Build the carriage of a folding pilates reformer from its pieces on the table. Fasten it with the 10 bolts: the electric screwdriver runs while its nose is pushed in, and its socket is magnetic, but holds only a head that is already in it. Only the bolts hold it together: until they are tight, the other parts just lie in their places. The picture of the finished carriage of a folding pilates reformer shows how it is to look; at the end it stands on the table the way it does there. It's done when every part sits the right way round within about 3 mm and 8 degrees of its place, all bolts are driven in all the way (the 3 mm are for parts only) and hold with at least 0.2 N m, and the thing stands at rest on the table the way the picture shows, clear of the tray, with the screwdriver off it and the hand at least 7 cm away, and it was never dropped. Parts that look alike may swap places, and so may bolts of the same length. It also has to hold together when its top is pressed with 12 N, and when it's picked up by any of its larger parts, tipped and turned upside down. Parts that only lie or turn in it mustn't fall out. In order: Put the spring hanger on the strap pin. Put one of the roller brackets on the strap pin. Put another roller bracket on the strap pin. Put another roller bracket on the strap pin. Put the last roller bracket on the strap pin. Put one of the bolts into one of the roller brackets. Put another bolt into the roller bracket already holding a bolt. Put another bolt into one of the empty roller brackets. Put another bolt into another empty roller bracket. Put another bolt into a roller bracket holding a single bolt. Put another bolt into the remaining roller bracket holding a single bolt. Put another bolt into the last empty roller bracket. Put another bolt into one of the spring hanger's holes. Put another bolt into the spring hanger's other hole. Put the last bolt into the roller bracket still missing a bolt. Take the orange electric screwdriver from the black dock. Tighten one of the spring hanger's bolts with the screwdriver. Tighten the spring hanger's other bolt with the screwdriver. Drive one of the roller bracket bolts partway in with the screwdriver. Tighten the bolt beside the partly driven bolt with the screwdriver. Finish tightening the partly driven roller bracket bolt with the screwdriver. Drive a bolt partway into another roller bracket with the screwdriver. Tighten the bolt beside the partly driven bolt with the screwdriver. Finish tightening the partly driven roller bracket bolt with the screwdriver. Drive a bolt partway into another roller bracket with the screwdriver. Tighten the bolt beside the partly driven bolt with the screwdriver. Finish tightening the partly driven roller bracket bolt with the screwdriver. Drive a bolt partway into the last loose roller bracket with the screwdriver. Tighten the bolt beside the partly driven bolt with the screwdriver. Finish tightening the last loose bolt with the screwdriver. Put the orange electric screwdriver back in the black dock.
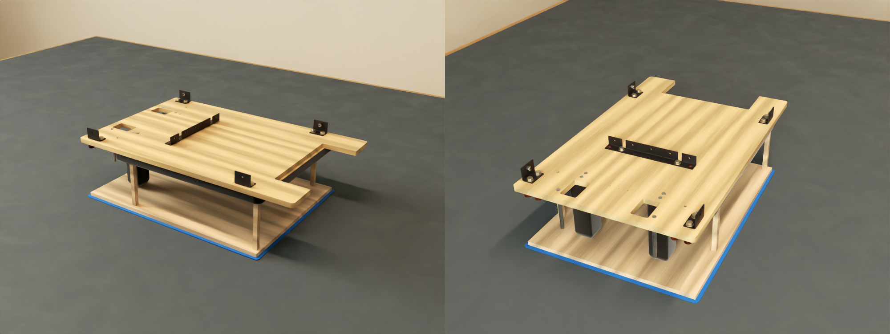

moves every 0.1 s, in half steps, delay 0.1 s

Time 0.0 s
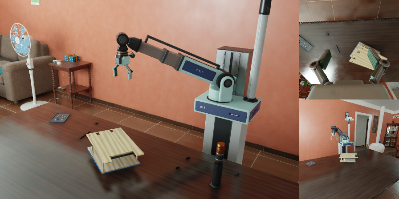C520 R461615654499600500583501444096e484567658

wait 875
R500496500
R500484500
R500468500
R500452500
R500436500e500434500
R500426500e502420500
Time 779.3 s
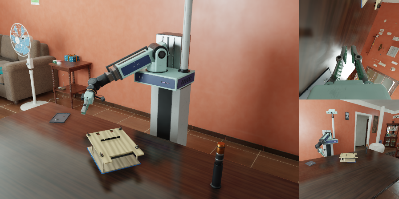C520 R396674666480550416496414449011e429636723

R440518558464566444500
R439518556464564444500
R439520554461564446500
R439520554459562445500
R441520554457562447500
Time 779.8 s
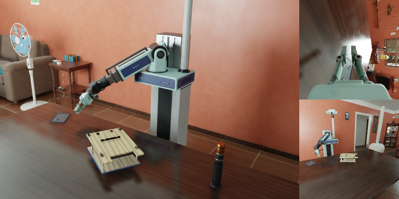C520 R383677677460541418446417485011e428643730

R441520554455560447500
R439522554453558448500
R439524552451558448500
R439524552447558449500
R441524552445558449500
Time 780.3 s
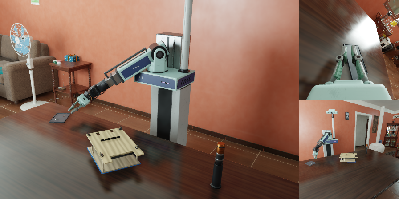C520 R371682688442535427423446535011e425650734

R448526549444556451500
R455526542447550455500
R465522534455542461500
R475518524465532471500
R485514515477522481500
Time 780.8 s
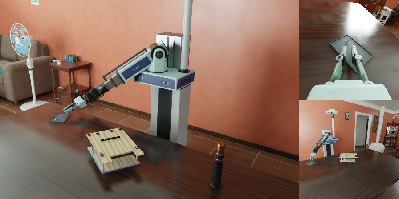C520 R361686697429532438432490572011e423655735

R493508507488512490500
hold
hold
hold
hold
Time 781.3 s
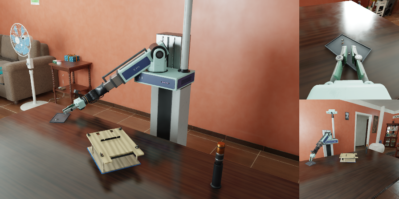C520 R360688698426532440437500578011e423656735

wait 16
R500502500
R498504500
R498508498
R497512495
R497512495
R495512495
R495512495
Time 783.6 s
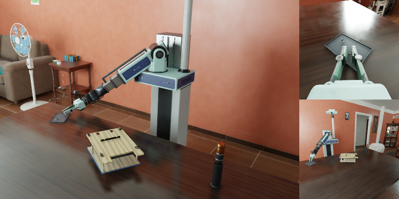C520 R359690697426532440437500578011e422658734

R495512495
R496512497
R498510498
R498508500
R500508500
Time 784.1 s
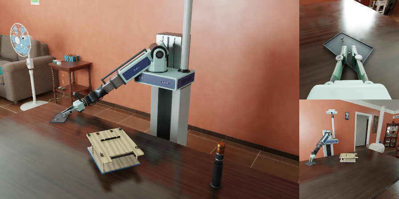C520 R359692697426532440437500578011e421660734

R500508500
R500508500
R500508500
hold
R500500500
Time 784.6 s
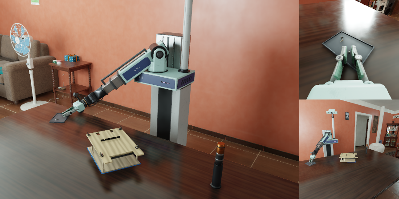C520 R359693697426532440437500578011e421661734

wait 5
R500500500500500500494
R500500500500500500494
R500500500500500500494
hold
hold
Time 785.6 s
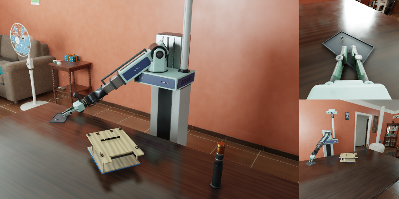C520 R358693697426532440437500578011e421661734

hold
hold
hold
hold
hold
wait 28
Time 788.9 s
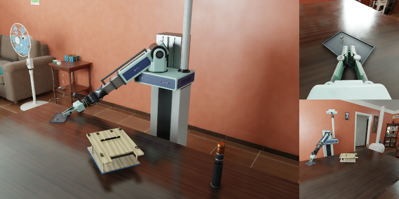C520 R358693697426532440437500578006e421661734

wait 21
R500498500
R500494500
R503488496506498503500
R508480491513494507500
R516472483526490511500
R524466470542484516500
